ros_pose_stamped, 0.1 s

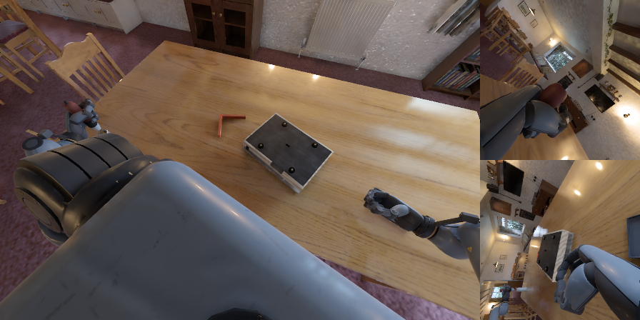R 434 -223 133, -50 86 8, 72 47 -52, 0, tips 17 39 107, 24 50 109, 6 44 72, -13 41 65. L 179 734 210, 99 -10 3, -10 -99 -1, 0, tips 37 -58 105, 24 -37 70, 6 -36 69, -12 -32 64. Base. Head 35 62. Camera 103 38 650, 38 27 -88, 57 -82 0
right_pose: {position: {x: 0.4344, y: -0.2226, z: 0.1331}, orientation: {x: -0.484, y: -0.475, z: -0.181, w: 0.712}}
right_gripper: {position: 0.0000}
right_thumb: {thumb_x: 0.0173, thumb_y: 0.0387, thumb_z: 0.1074}
right_index: {index_x: 0.0241, index_y: 0.0495, index_z: 0.1089}
right_middle: {middle_x: 0.0056, middle_y: 0.0437, middle_z: 0.0722}
right_ring: {ring_x: -0.0132, ring_y: 0.0406, ring_z: 0.0651}
left_pose: {position: {x: 0.1792, y: 0.7340, z: 0.2100}, orientation: {x: 0.696, y: -0.040, z: 0.716, w: 0.034}}
left_gripper: {position: 0.0000}
left_thumb: {thumb_x: 0.0374, thumb_y: -0.0583, thumb_z: 0.1047}
left_index: {index_x: 0.0241, index_y: -0.0371, index_z: 0.0700}
left_middle: {middle_x: 0.0056, middle_y: -0.0359, middle_z: 0.0694}
left_ring: {ring_x: -0.0124, ring_y: -0.0322, ring_z: 0.0639}
base: {forward: 0.0000, left: 0.0000, turn_left: 0.000}
head: {pan: 0.611, tilt: 1.086}

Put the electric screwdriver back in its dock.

right_pose: {position: {x: 0.4343, y: -0.2233, z: 0.1329}, orientation: {x: -0.484, y: -0.475, z: -0.181, w: 0.712}}
right_thumb: {thumb_x: 0.0172, thumb_y: 0.0390, thumb_z: 0.1073}
right_index: {index_x: 0.0242, index_y: 0.0492, index_z: 0.1088}
right_middle: {middle_x: 0.0056, middle_y: 0.0437, middle_z: 0.0717}
right_ring: {ring_x: -0.0132, ring_y: 0.0406, ring_z: 0.0652}
left_pose: {position: {x: 0.1779, y: 0.7330, z: 0.1919}, orientation: {x: 0.699, y: -0.040, z: 0.713, w: 0.034}}
left_thumb: {thumb_x: 0.0371, thumb_y: -0.0603, thumb_z: 0.1040}
left_index: {index_x: 0.0241, index_y: -0.0460, index_z: 0.0562}
left_middle: {middle_x: 0.0076, middle_y: -0.0439, middle_z: 0.0585}
left_ring: {ring_x: -0.0114, ring_y: -0.0421, ring_z: 0.0551}
head: {pan: 0.609, tilt: 1.086}
